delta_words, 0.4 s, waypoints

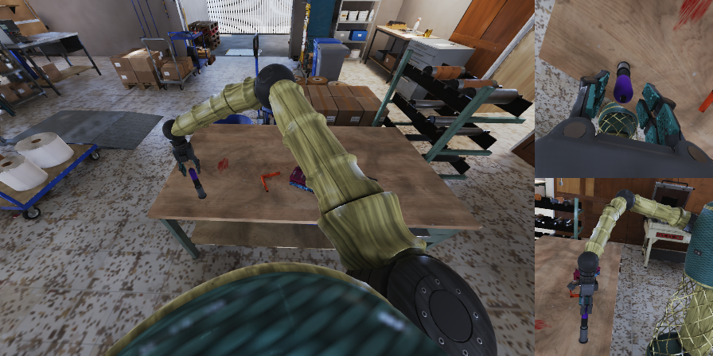R -389 637 654, -1 100 1, 96 0 28, 56. Base. Head -27 47. Camera 1618, 0 73 68, 100 0 0

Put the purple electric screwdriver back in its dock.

R left 2 up 50 tipaway 0 B500500500
